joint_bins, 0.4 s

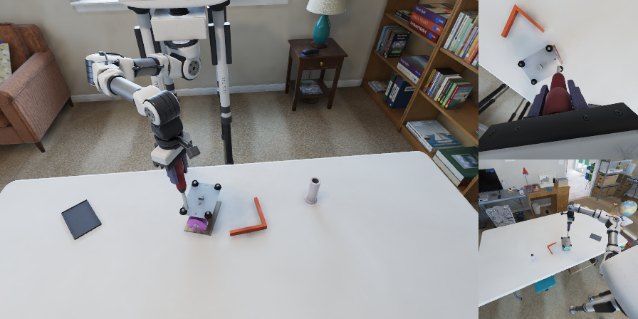R joints 46 108 -87 87 -72 94 -17, 790 -1 279, -1 1 -100, 86 -51 -1, 37. Torso joints 637. Base. Camera 1349 125 851, -72 6 -69, 9 100 -1

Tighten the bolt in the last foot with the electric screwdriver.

101 129 124 111 128 129 138 63 128 128 128 128
